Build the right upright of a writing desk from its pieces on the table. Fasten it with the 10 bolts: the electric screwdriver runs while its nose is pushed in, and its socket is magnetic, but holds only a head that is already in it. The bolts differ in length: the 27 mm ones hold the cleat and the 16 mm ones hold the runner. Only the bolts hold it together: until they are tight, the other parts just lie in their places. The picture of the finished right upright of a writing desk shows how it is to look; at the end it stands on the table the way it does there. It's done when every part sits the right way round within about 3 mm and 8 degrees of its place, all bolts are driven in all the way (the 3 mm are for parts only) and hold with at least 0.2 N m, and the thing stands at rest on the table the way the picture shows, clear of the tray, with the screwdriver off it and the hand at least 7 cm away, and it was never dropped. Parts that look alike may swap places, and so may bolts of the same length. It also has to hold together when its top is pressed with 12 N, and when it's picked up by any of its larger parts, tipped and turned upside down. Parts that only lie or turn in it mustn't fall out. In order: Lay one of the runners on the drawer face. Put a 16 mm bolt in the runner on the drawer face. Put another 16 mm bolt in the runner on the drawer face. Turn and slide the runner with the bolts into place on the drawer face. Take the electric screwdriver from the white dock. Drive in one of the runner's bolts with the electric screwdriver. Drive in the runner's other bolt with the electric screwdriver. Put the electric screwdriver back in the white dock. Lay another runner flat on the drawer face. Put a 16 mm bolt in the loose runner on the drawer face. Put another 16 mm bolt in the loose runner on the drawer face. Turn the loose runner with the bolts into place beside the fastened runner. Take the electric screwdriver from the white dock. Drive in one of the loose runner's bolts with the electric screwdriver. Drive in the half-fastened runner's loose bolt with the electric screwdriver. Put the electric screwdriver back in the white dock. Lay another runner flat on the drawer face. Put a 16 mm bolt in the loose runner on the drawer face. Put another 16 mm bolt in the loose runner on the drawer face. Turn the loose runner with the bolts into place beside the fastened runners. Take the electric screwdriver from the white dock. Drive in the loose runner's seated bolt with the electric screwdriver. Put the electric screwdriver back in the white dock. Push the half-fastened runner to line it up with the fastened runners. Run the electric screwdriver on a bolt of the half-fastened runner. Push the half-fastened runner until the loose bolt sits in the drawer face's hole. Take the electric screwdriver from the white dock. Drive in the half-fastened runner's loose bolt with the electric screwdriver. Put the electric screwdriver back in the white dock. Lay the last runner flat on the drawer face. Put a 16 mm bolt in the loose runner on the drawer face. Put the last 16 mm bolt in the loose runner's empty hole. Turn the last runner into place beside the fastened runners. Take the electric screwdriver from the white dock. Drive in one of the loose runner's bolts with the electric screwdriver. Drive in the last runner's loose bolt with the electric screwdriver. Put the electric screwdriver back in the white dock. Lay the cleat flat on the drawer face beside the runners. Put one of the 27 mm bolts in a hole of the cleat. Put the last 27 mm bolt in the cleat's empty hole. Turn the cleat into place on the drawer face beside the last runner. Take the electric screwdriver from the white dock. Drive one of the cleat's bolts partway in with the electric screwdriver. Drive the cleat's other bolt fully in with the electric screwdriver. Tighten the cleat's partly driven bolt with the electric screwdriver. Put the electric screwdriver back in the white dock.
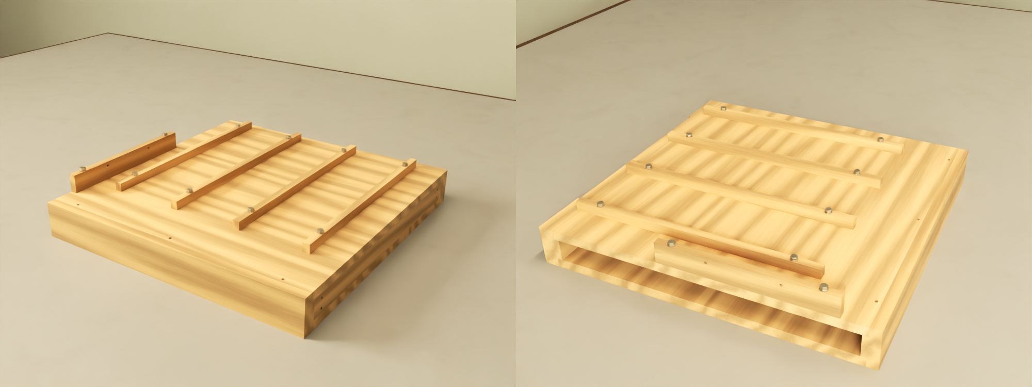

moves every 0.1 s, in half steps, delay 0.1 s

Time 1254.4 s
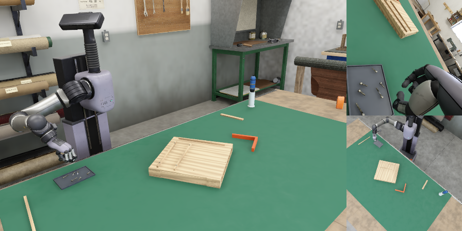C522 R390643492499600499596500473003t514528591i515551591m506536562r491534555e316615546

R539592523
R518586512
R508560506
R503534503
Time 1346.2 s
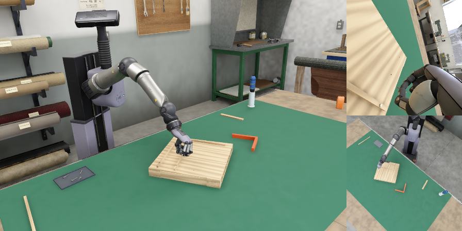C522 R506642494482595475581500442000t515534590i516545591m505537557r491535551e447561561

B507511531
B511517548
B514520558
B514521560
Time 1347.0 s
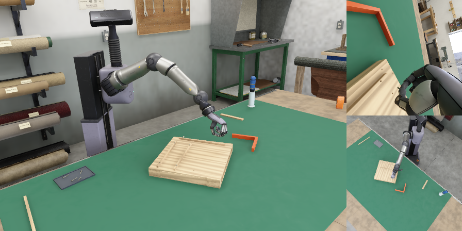C522 R549642536489595472593501464000t515534590i516545591m505537557r491535551e475561586

hold
hold
hold
hold
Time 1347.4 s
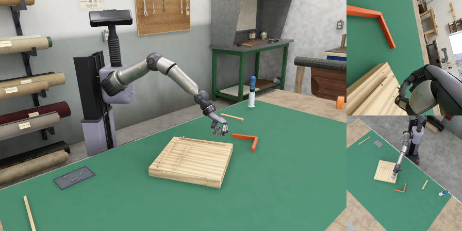C522 R549642536489595472593500464000t515534590i516545591m505537557r491535551e476561587

hold
hold
hold
hold
hold
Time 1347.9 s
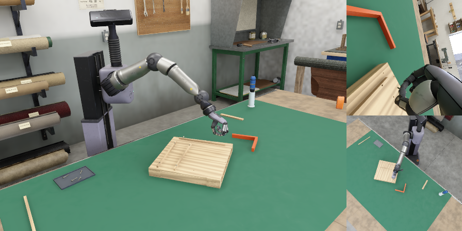C522 R549642536489595472593500464000t515534590i516545591m505537557r491535551e476561587

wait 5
Re505504512
Re509506521
Re511510528
Re513512530
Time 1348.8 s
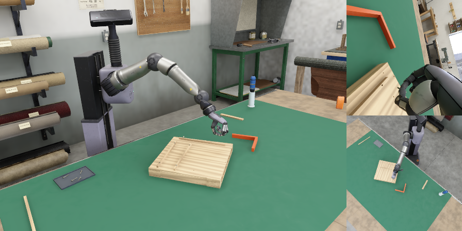C522 R549642536489595472593501464000t515534590i516545591m505537557r491535551e477561589

Re513514530
Re514516533
Re514518535
Re515522537
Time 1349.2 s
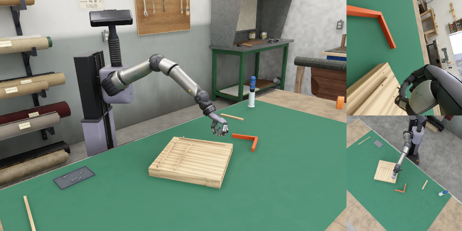C522 R549642536489595472593501464000t515534590i516545591m505537557r491535551e479563593

Re514526539
Re516532541
Re517538544
Re517546546
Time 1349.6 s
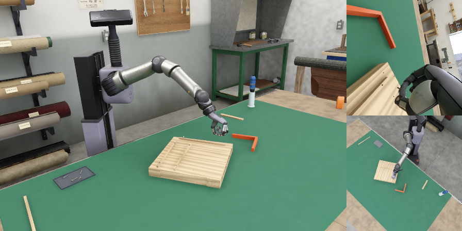C522 R549642536489595472593501464000t515534590i516545591m505537557r491535551e481567599

Re517552546
Re516556541
hold
hold
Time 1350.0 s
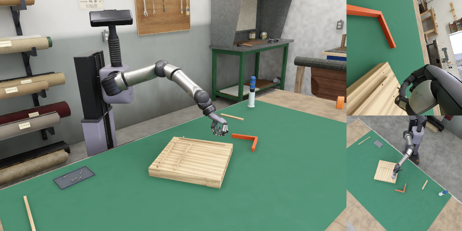C522 R549642536488595472593501464000t515534590i516545591m505537557r491535551e484574606

hold
hold
hold
hold
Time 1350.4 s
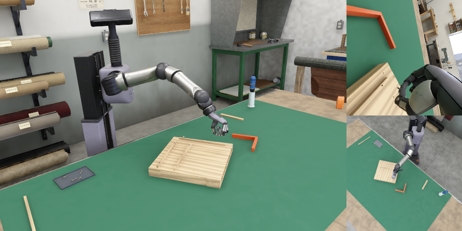C522 R549642536489595472593500464000t515534590i516545591m505537557r491535551e485577608

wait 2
R499504502496500501500
R503514505489500503500
R504524507484500506500
R504530507478500506500
R503528505477500508500
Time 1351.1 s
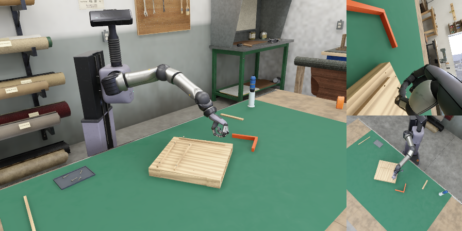C522 R550645537487593467593500464000t515534590i516545591m505537557r491535551e485579609

R501526504478500506500
R499516502484500506500
hold
R499502502
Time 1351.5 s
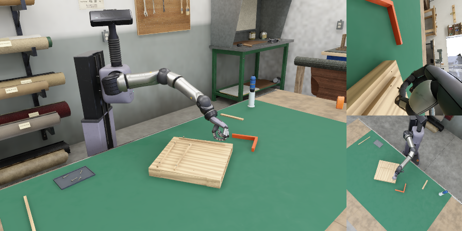C522 R550649537483589457593500464000t515534590i516545591m505537557r491535551e485585613

hold
hold
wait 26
R498498501498500499500
R497498503491500502500
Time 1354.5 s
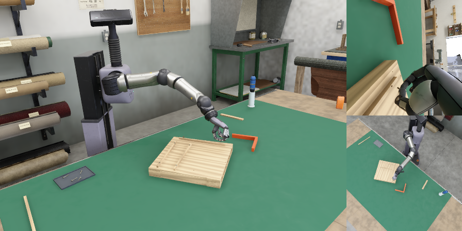C522 R550649537483588456593500464000t515534590i516545591m505537557r491535551e486586613

R498498506482500506500
R500498508473502509500
R499498510466502512500e496534530
R499500510464502511500e496514522
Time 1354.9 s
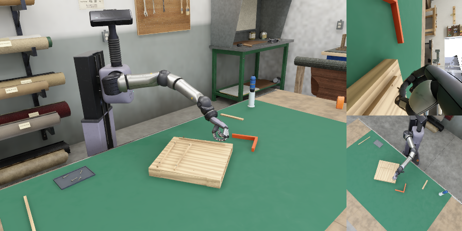C522 R550649537481584450593500464000t515534590i516545591m505537557r491535551e485589616

R501500511464502511500e497496512
R501502513464500511500e498494506
R503502513464500511500e499500504
R503500511463498513500e499506504
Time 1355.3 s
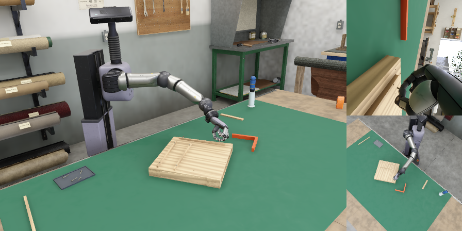C522 R550649537474572435593499463000t515534590i516545591m505537557r491535551e485591618

R504502509463500513500e499514502
R502500507464500511500t501501500e499520502
R503498505466500510500
R503496505476498506500
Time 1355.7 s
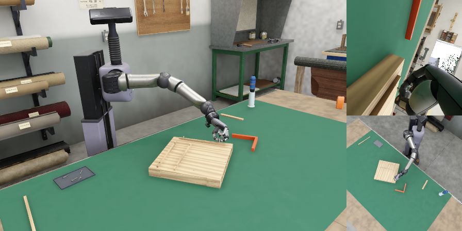C522 R550650538470556423593499463000t515534590i516545591m505537557r491535551e485593619

hold
hold
hold
hold
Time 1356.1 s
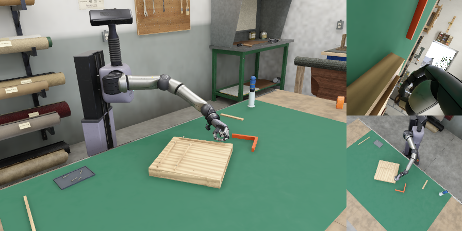C522 R550649539469547417593498464000t515534590i516545591m505537557r491535551e485596619

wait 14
Rt500501499
hold
hold
hold
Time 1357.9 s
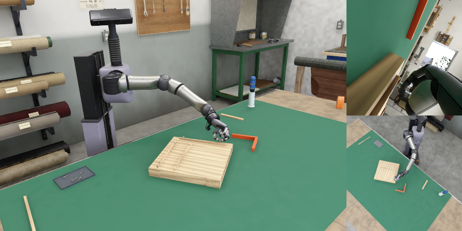C522 R550649539469547417593498464000t515534590i516545591m505537557r491535551e485596619

hold
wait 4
R498498499498500501500
R498500499492500506500
R499502498488500507500
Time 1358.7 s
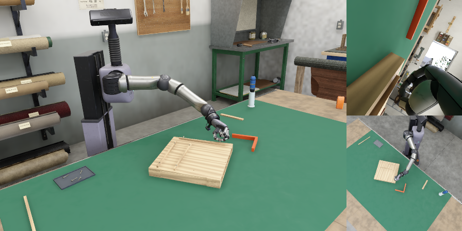C522 R550649538469546417593498464000t515534590i516545591m505537557r491535551e485596619

R498504499490498508500
hold
hold
R499498502
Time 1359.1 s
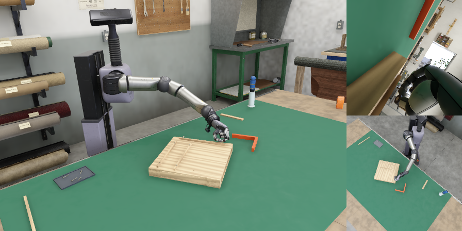C522 R550650538468541415593500464000t515534590i516545591m505537557r491535551e484598619

hold
Rt499501500
hold
hold
hold
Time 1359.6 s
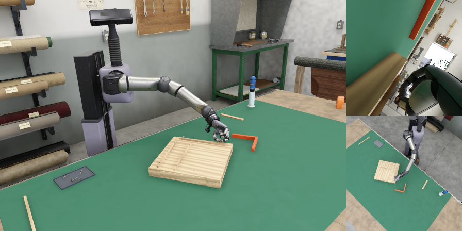C522 R550650538468541415594500465000t515534590i516545591m505537557r491535551e484598619

hold
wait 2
Rt500502499
hold
hold
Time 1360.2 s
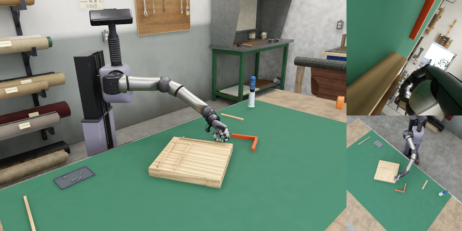C522 R550650538468541415594500465000t515534590i516545591m505537557r491535551e484598619

hold
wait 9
R499500502
hold
hold
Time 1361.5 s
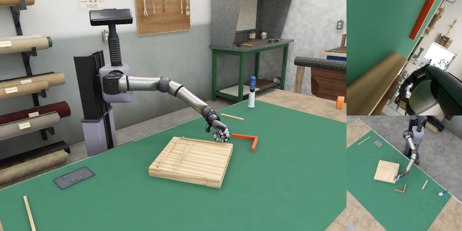C522 R550650538468541415594500465000t514535590i516545591m505537557r491535551e484598619

hold
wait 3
Rt501501499
hold
hold
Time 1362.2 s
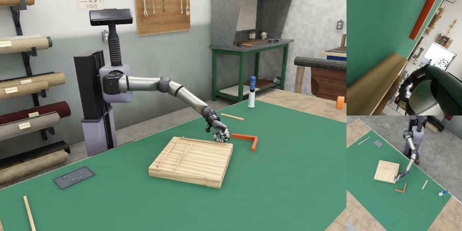C522 R551650538468541415594500465000t515535590i516545591m505537557r491535551e484598618

hold
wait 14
R498500501
R498504501
R498506501
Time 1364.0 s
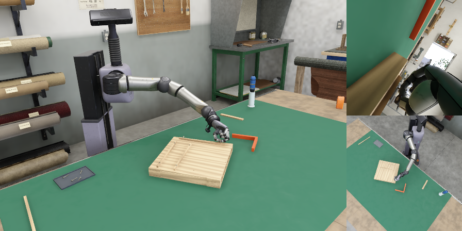C522 R550650538468541415594500465000t515534590i516545591m505537557r491535551e484598618

hold
hold
hold
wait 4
Rt500501500
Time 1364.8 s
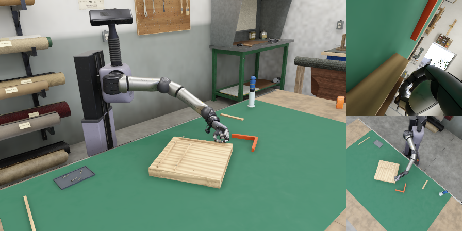C522 R550651538468541415594500465000t515534590i516545591m505537558r491535551e484599618

Rm500499501
R499498502
Rr500500501
Ri500499500
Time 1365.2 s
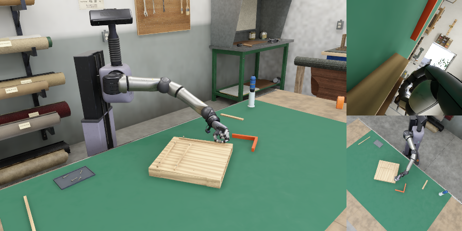C522 R550651538468541415594500465000t515534590i516545591m505536558r491535551e484599618

Ri500499500r500499500
Rt500499500i500501500r500500499
Rt500497500i500503500
Rt500496500i500504500
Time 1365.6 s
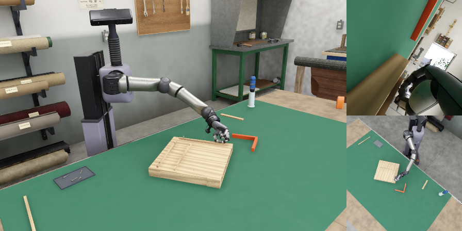C522 R551651538468541415594500465000t515534590i516545591m505536559r491534551e484599618

Rt500495500i499505500m500500501r500500502
Rm500500502r500499503
Rm500500503r500499503
Rr500500502
